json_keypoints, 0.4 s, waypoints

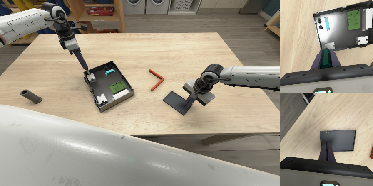R 465 -179 15, 0 0 -100, 63 77 0, 2. L 525 456 130, 0 0 -100, -72 -69 0, 29. Base. Camera 137 17 565, 53 13 -84, 24 -97 0
{"right": {"points": [465.5, -178.8, 135.0, 458.6, -187.0, 15.0, 472.4, -170.1, 15.0]}, "left": {"points": [524.5, 456.8, 250.5, 506.9, 439.5, 130.5, 542.3, 473.4, 130.4]}, "base": [0.0, 0.0, 0.000]}

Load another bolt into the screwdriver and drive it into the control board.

{"right": {"points": [467.0, -178.1, 141.7, 460.3, -184.9, 21.7, 473.0, -169.5, 21.7]}, "left": {"points": [524.8, 458.1, 251.5, 517.2, 450.4, 131.6, 531.8, 464.4, 131.4]}}
